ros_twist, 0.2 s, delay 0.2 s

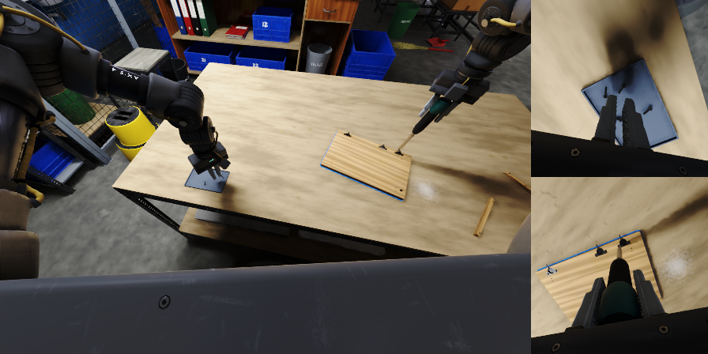R 578 -568 201, 0 1 -100, -66 -75 0, 36. L 487 159 42, 0 0 -100, -56 83 0, 9. Base. Camera 120 -4 577, 54 -3 -84, -5 -100 0

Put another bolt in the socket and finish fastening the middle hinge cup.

right_twist: {linear: {x: 0.001, y: -0.001, z: -0.034}, angular: {x: 0.00, y: 0.00, z: 0.00}}
right_gripper: {position: 0.000}
left_twist: {linear: {x: -0.006, y: -0.005, z: -0.044}, angular: {x: 0.00, y: 0.00, z: 0.00}}
left_gripper: {position: 0.010}
cmd_vel: {linear: {x: 0.000, y: 0.000}, angular: {z: 0.00}}
